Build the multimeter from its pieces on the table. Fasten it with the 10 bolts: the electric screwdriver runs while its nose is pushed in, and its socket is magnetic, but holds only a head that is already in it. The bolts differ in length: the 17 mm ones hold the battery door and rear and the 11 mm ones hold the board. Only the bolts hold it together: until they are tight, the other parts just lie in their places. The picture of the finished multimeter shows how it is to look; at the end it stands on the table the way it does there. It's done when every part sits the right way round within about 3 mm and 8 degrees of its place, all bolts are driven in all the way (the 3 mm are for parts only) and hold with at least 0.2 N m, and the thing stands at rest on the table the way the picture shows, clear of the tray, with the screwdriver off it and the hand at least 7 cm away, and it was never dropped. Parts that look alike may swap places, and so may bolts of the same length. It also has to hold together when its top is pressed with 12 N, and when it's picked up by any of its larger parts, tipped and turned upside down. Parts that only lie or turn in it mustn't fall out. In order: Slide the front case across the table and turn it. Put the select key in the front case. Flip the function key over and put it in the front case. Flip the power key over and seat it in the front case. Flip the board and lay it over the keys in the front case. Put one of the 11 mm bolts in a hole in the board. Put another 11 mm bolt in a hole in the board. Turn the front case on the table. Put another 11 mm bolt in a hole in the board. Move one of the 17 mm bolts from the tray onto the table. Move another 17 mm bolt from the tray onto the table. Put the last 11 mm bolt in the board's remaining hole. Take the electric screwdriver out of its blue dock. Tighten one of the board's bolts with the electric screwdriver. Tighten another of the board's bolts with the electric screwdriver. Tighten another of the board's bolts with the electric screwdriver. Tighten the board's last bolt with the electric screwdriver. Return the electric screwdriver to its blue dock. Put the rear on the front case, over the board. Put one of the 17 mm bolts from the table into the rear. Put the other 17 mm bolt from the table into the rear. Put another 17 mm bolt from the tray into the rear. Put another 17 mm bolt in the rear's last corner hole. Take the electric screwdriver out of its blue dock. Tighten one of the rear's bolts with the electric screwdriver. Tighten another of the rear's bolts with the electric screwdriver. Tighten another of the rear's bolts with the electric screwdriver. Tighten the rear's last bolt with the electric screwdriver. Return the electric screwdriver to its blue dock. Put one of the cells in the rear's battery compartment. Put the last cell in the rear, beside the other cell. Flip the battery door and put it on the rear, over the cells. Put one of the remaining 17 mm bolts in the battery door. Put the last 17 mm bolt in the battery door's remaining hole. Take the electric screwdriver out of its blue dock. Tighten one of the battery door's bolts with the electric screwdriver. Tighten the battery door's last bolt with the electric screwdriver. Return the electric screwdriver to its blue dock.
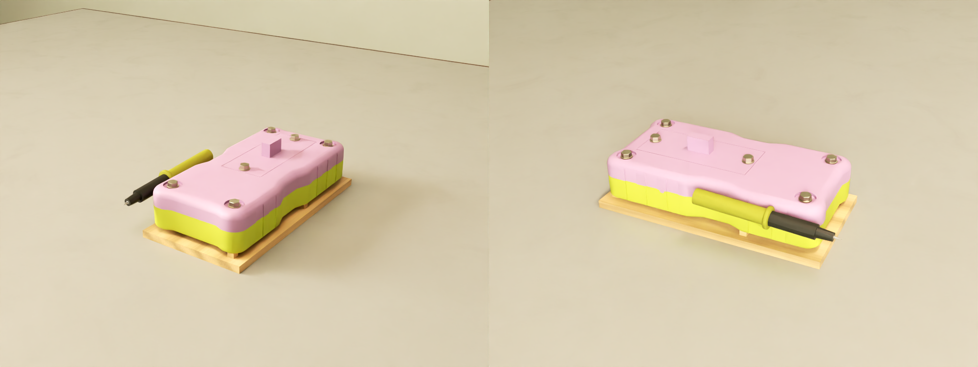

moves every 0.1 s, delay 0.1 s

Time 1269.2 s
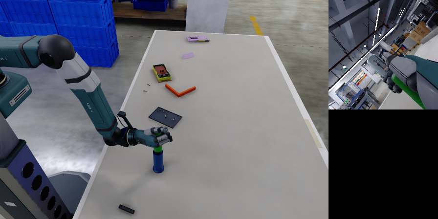C541 R506644391590484540539488408000t568594580i522544578m505543577e420575403

Rt496502500i500509500m500509504
Rt496502500i501510506m500510511
Ri501512510m500508514
Ri500511509m500507511
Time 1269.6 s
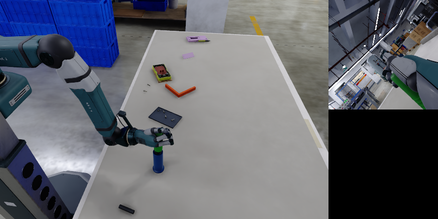C541 R506644391590485540539488409000t564596580i523555583m505556585e420575403

Rt501500500i499504505
Ri500506508m500510510
Ri500507507m500512509
Ri500507507m500511508
